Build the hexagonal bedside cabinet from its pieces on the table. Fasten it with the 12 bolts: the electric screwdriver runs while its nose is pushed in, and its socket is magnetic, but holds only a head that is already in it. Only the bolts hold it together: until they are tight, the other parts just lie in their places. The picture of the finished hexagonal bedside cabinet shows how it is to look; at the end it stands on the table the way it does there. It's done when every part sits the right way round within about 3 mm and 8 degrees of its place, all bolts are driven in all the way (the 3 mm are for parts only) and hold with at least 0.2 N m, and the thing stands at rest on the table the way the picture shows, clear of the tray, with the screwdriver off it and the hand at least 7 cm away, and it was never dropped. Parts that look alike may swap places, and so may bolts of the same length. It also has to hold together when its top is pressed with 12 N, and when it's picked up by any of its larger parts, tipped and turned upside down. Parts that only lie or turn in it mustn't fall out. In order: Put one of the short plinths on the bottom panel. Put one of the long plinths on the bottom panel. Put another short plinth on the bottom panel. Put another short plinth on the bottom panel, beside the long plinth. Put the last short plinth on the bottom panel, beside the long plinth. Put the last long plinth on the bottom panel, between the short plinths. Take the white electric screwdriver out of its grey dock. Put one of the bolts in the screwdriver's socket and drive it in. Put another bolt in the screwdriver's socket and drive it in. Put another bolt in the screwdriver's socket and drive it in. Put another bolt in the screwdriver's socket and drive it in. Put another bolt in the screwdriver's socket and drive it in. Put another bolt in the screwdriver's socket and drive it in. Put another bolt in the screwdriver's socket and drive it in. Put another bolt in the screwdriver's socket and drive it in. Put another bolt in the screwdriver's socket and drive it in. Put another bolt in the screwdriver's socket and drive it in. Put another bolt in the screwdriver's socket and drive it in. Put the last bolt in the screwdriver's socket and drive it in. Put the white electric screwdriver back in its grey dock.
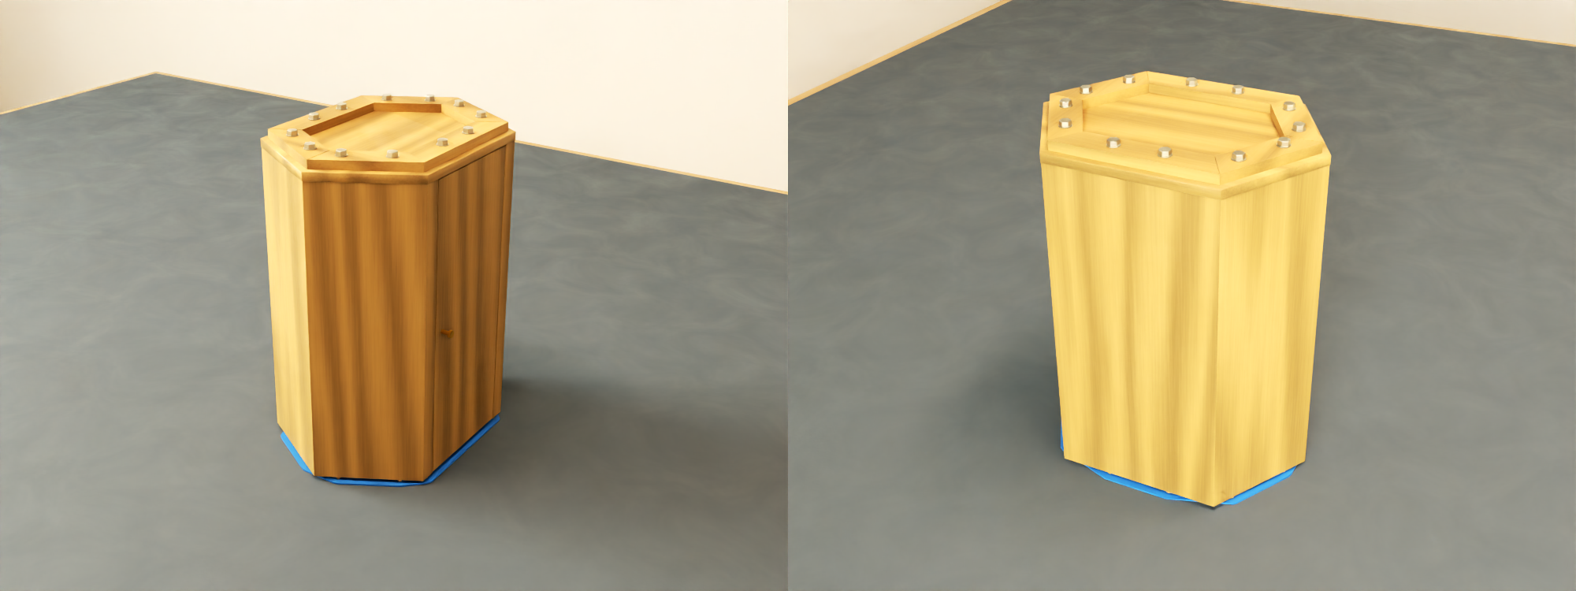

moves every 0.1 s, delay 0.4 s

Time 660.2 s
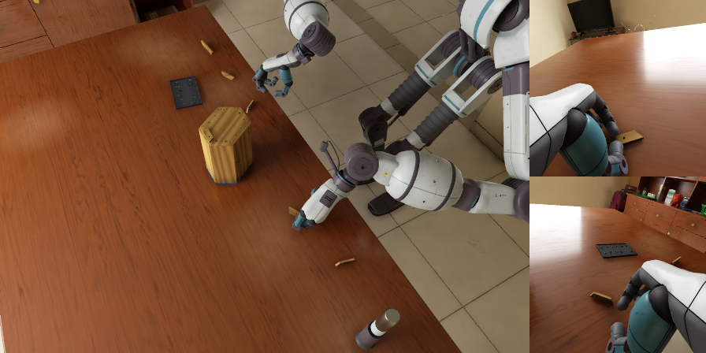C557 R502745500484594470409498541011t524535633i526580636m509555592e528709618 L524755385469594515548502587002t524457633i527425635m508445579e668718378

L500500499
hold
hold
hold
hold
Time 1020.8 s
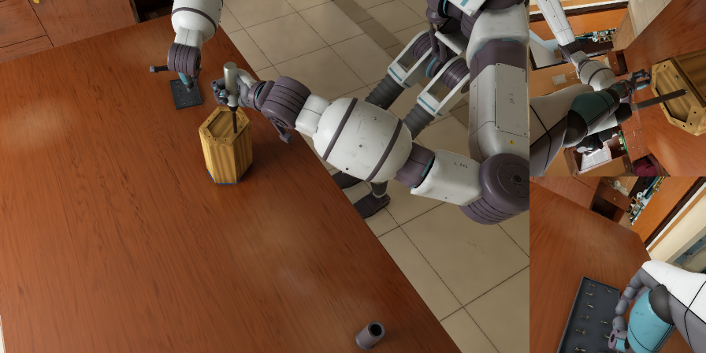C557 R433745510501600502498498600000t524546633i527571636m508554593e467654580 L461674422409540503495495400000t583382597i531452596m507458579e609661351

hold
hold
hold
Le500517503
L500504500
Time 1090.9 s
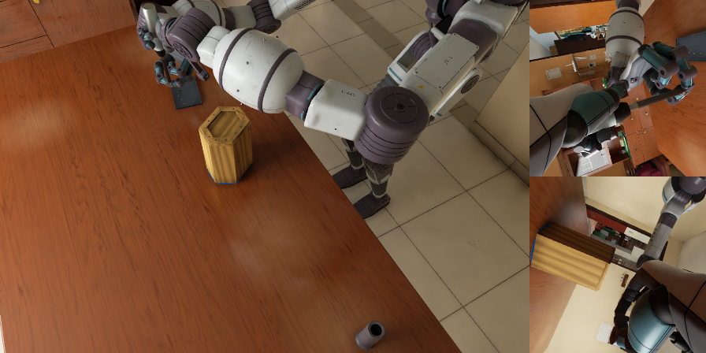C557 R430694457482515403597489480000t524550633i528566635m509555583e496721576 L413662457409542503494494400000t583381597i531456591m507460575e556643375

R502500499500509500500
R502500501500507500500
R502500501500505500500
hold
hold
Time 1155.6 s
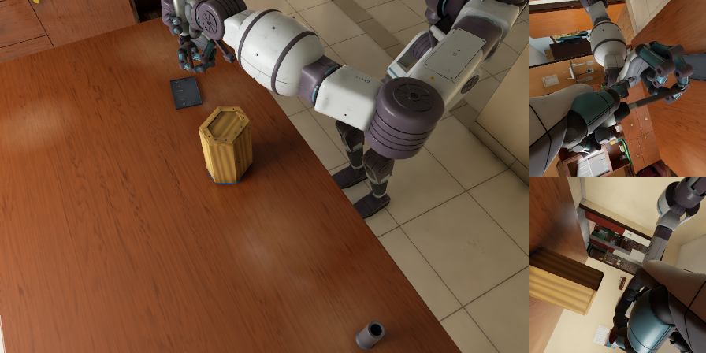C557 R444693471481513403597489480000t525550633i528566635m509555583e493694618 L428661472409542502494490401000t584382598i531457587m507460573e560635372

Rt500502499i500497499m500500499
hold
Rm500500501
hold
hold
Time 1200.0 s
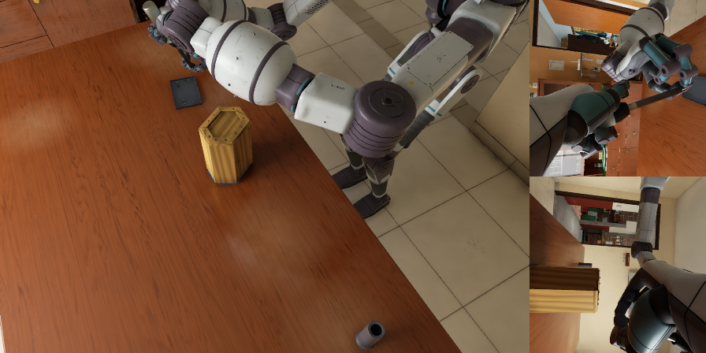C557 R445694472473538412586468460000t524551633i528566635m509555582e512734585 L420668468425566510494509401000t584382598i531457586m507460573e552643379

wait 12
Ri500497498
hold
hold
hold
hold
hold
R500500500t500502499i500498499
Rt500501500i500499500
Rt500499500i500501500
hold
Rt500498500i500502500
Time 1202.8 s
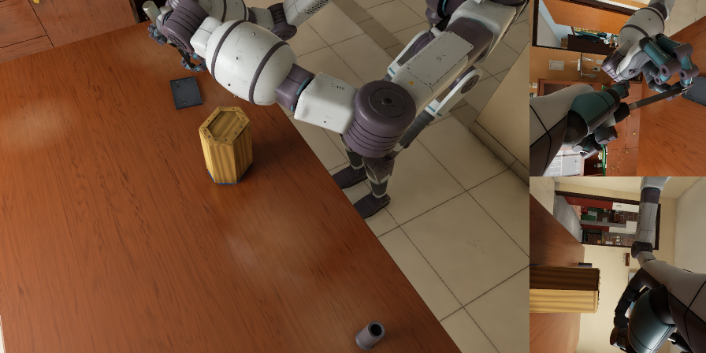C557 R445694472473538412586468460000t524549633i528567635m509555583e512734585 L420668468425566510494509401000t584382598i531457586m507460573e552643379

Rm500499504
Rm500500503
hold
hold
R500499501
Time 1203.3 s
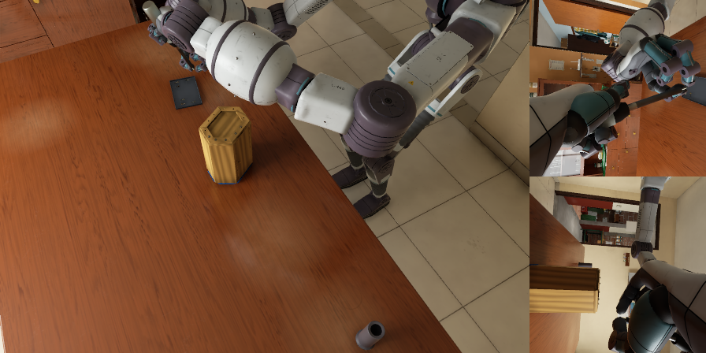C557 R445694472473538412586468460000t524544633i527573635m509554589e512734585 L420668468425566510494509401000t584382598i531457586m507460573e552643379

R501498502 L500498500
R501497505m500500501 L500496499
R502497507501500499500 L499493498
R503496509503500498500 L501491494500500500500
R504494509505501497500 L503490489499500501500
R504493508509502495500e490486516 L507490481498500503500
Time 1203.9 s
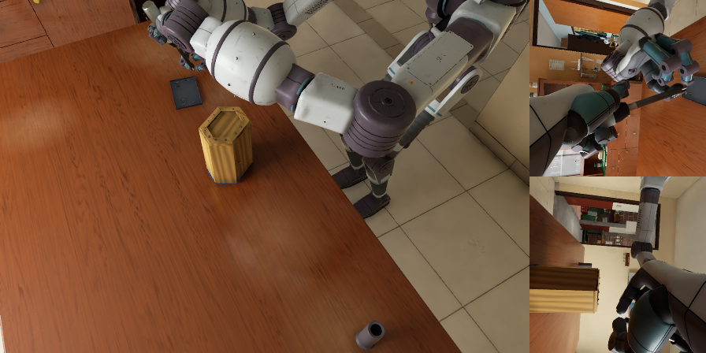C557 R445694473473538412586468460000t524543633i527573635m509554592e512734586 L420668468425566510494509401000t584382598i531457586m507460573e552643379

R503494506512502493500 L512490473497500505500
R502494505514503492500 L517492464496500507500
R503495504515505491500 L521495458496500508500
R503495503516506491500 L524499454496500508500
R503496503516507491500 L526501453496500508500
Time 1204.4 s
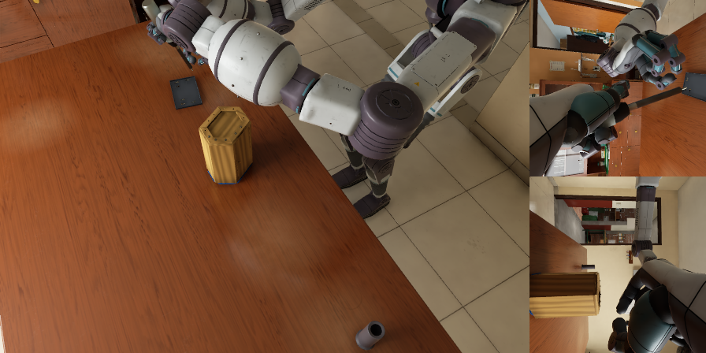C557 R446692477474548416583467455000t524543633i527573635m509554593e510730591 L421664462423563509494507400000t584382598i531457586m507460573e554642377

R503496503515508492500 L525504455495500508500
R504497503514509492500 L522507459495500507500
R504497503514510492500 L518510467496500506500
R504497503514511492500 L513513475497500505500
R504497502513512492500 L509514482498500504500
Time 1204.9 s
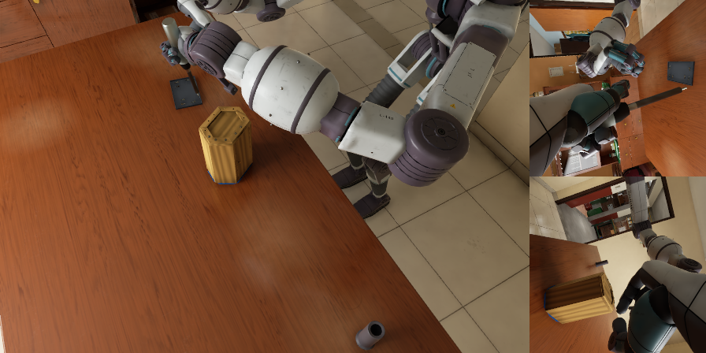C557 R448691480475573436572470438000t524543633i527573635m509554593e501719597 L432662440414551504494498400000t584382598i531457586m507460573e572646364

R504497502511513493500 L506513489499500502500
R505498502511514493500 L503511494499500501500
R505499502510514494500 L501508498e502502499
R505500501509515494500 L500504499
R505500501509516494500
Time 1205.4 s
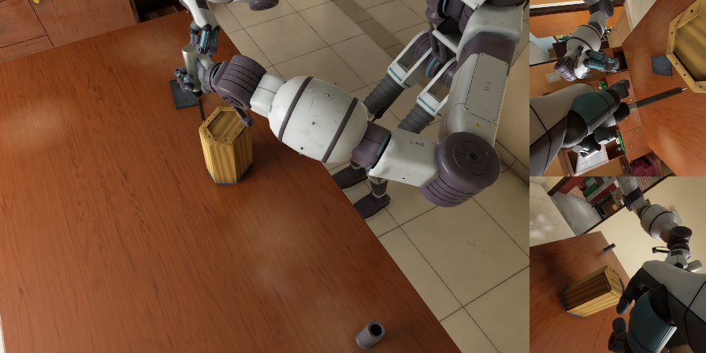C557 R450690482477589460554478419000t524543633i527573635m509554593e495710599 L440668425409542502494492401000t584382598i531457586m507460573e587653356

R505499501508517495500
R505500500507517495500
R505500500506517495500
R505500501506517495500 L500499500
R504500501505517496500
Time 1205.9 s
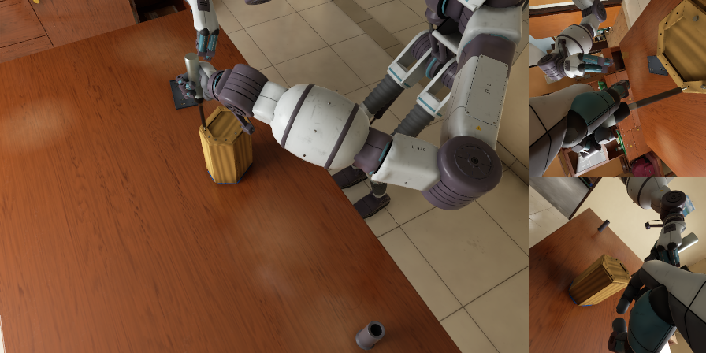C557 R452690484479596483528489405000t524543633i527573635m509554593e491705600 L440671424409541502494491401000t584382598i531457586m507460573e589655356

R504502501505518496500
R504502501504518497500
R504501501503519497500
R505501501502519498500
R505501501501519498500
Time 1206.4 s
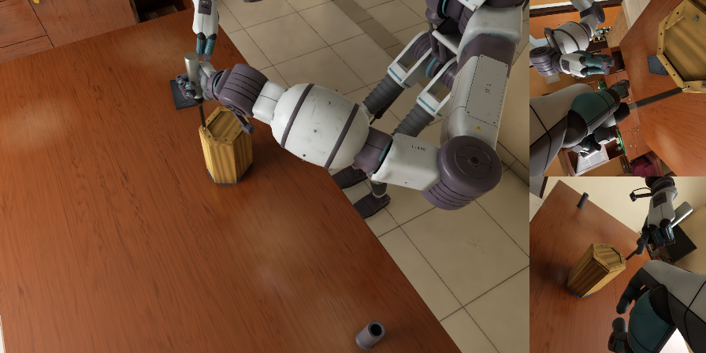C557 R454691485485599499497499400000t524543633i527573635m509554593e488702599 L440671424409541502494491401000t584382598i531457586m507460573e589655356

R505501501501519498500
R504501501500519498500
R504502501499519498500
R504503501499518498500
R503503501499518499500
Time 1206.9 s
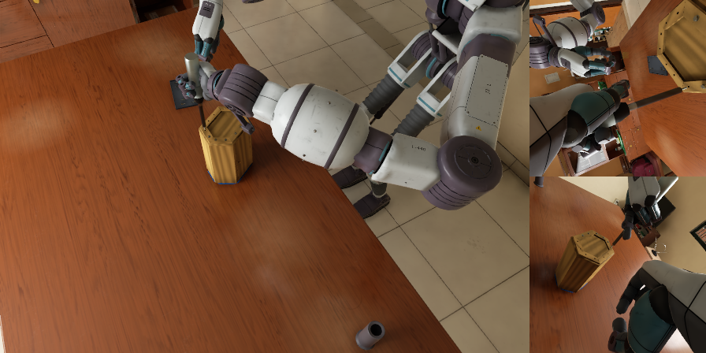C557 R457692486492599507464504407000t524543633i527573635m509554593e487701597 L440671424409541502494491401000t584382598i531457586m507460573e589655356

R503502501498519500500e501502497
R504502501498519500500e499495503
R504503502497519499500e498493506
R503503502497518499500e498494505
R502503502497516500500e497492507
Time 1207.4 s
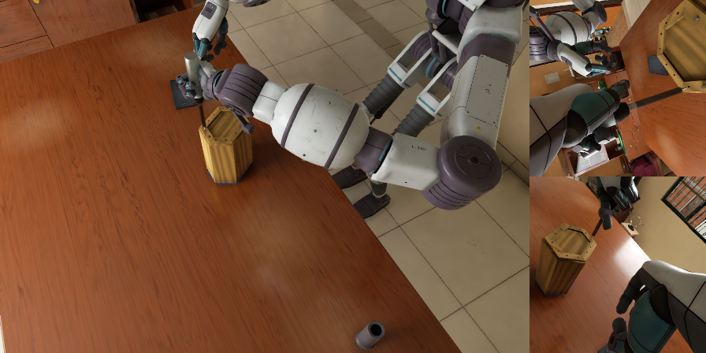C557 R459693486498600507435504424000t524543633i527573635m509554593e488704595 L440671424409541502494491401000t584382598i531457586m507460573e589655356

R502502501497512501500e497490507
R502502501498508500500
R501501500499505500500
hold
hold
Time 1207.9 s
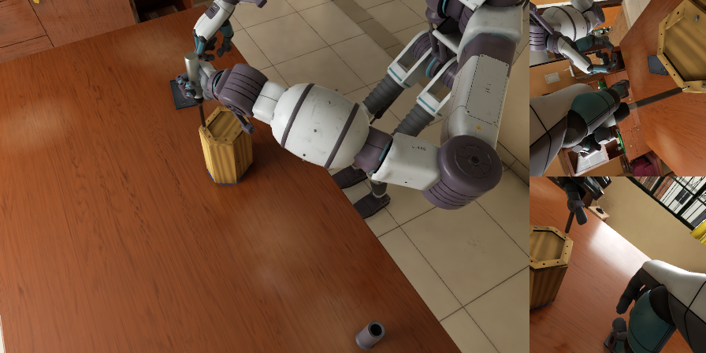C557 R460694487500600502415501448000t524543633i527573635m509554593e487701597 L440671424409541502494491401000t584382598i531457586m507460573e589655356

R500500500
hold
hold
hold
hold
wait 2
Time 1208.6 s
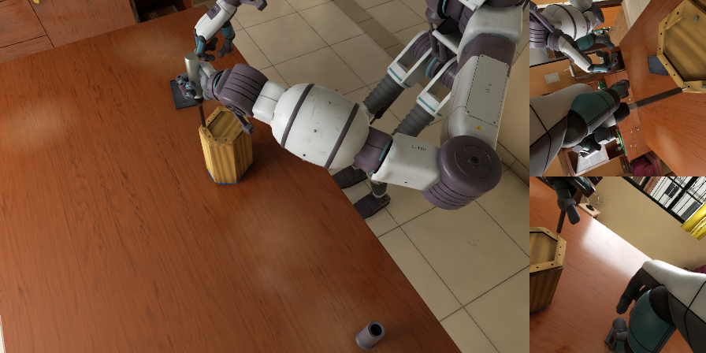C557 R461695487500600501412500453000t524543633i527573635m509554593e487700597 L440671424409541502494491401000t584382598i531457586m507460573e589655356

hold
hold
hold
hold
hold
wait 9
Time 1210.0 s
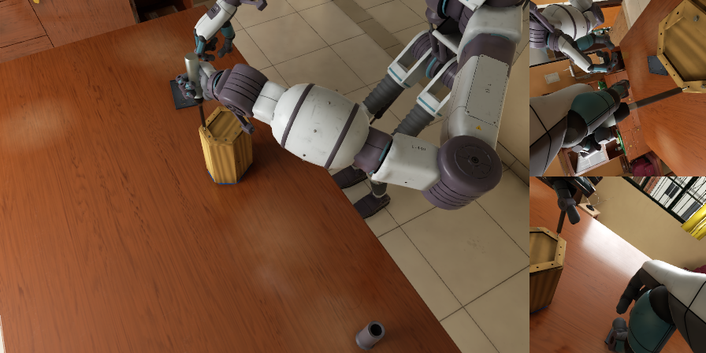C557 R461695487500600501412500453000t524543633i527573635m509554593e487700597 L440671424409541502494491401000t584382598i531457586m507460573e589655356

hold
hold
hold
hold
hold
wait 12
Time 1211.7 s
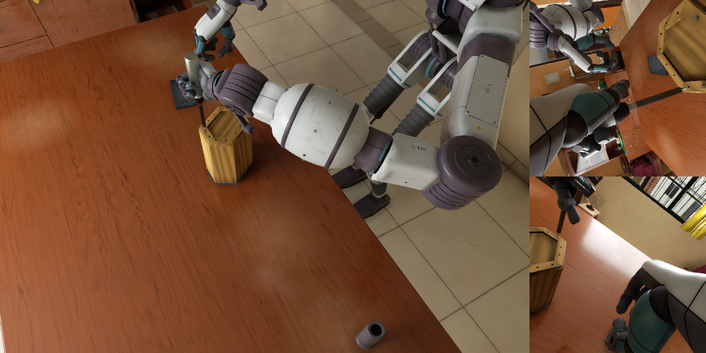C557 R461695487500600501412500453000t524543633i527573635m509554593e487700597 L440671424409541502494491401000t584382598i531457586m507460573e589655356

Rt500501500i500499500
R499501501500502500500 L500500500
R497504503500504500500t501503499i501497499m500500498 L500502500
R493508506500508500500t501505498i501495498m500499496 L500503500
R488512509500512500500 L501502500
R485515512500515500500t500503499i500497499m500500496
R483517514500517501500t499498502i499502502m500501503 L501500500
R482518515500519501500m500500503
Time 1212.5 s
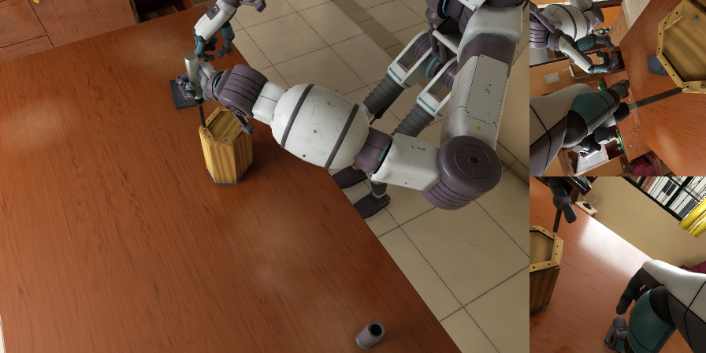C557 R460696487500600501410500457000t524545633i527571635m509554592e487700597 L440671424409541502494491401000t584382598i531457586m507460573e589655356

R482519515500519501500m500500503 L500500501
R482520515500519501500t500499500i500501500m500500502e504505501
R482520515501519501500 L500500499
R482520515501520501500 L501499499
R482519514501520501500 L501499500
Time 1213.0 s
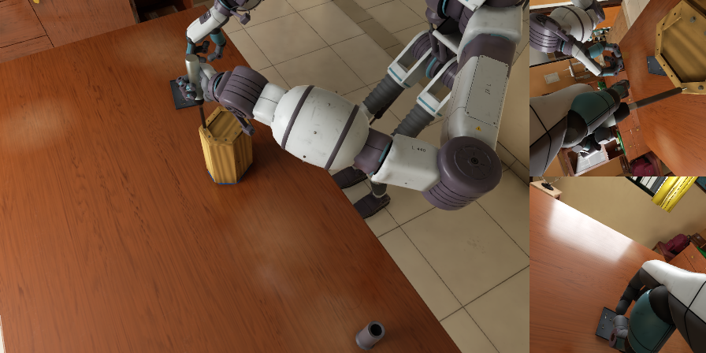C557 R451704494500600500401500485000t524547633i527570636m509554591e490704599 L440672424409541501494491401000t584382598i531457586m507460573e589656356

R483519514501519501500e501502498
R483519514501519501500e494486506 L499500500
R483520514500519500500e488474511 L500500500
R481520513500519500500e485470510
R482520513500519500500e485471507 L501500501
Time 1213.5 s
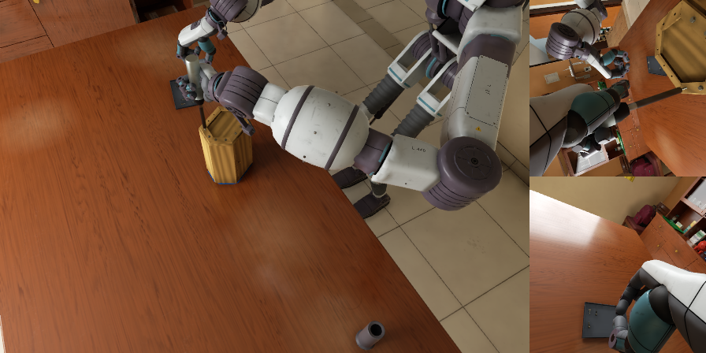C557 R442714501500600500402500519000t524546633i527571635m509554593e492707599 L440672424409541501494491401000t584382598i531457586m507460572e589656356

R482519514500519501500e486471505
R483519515500519501500e488474502 L500499500
R482520515500519500500e489478499 L499499500
R483520514500519500500e490482496 L499500500
R484521514500519500500e491485494 L500501499
